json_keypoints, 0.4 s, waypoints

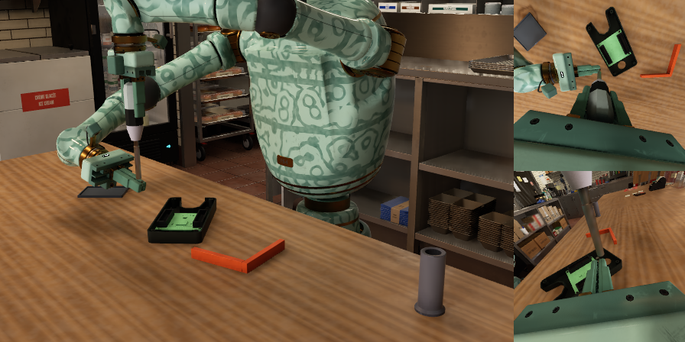R 576 -10 857, -25 93 -28, 97 26 0, 2. L 579 2 1024, 1 0 -100, 0 100 0, 33. Base. Camera 1209 1150 1266, -61 -74 -28, -76 64 -2
{"right": {"points": [605.8, -120.7, 891.4, 565.7, -12.3, 857.5, 586.5, -6.8, 857.5]}, "left": {"points": [578.0, 2.2, 1144.2, 579.0, 28.9, 1024.2, 579.0, -24.5, 1024.2]}, "base": [0.0, 0.0, 0.000]}

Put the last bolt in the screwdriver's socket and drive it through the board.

{"right": {"points": [605.3, -121.1, 892.0, 565.9, -12.5, 858.0, 585.2, -7.3, 858.0]}, "left": {"points": [569.4, 1.7, 1141.7, 570.5, 23.4, 1021.7, 570.5, -20.0, 1021.7]}}
